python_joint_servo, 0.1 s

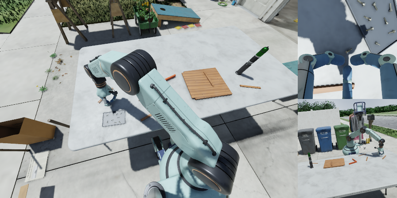R joints -37 49 67 7 69 -80, 400 387 24, -32 3 -95, -38 91 16, 13, tips 0 -14 133, 13 7 133, -12 7 133. Torso joints 180. Base. Head -14 62. Camera 41 194 650, 46 -11 -88, -24 -97 0
arm.servo_j([-0.639, 0.860, 1.175, 0.120, 1.198, -1.404])
arm.gripper.move(0.013)
arm.move_thumb(0.000, -0.014, 0.133)
arm.move_index(0.013, 0.007, 0.133)
arm.move_middle(-0.012, 0.007, 0.133)
torso.move(0.180)
base.move(0.000, 0.000, 0.000)
head.move(-0.245, 1.081)

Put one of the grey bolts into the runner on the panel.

arm.servo_j([-0.642, 0.851, 1.233, 0.123, 1.149, -1.408])
arm.move_middle(-0.013, 0.007, 0.133)
head.move(-0.247, 1.079)
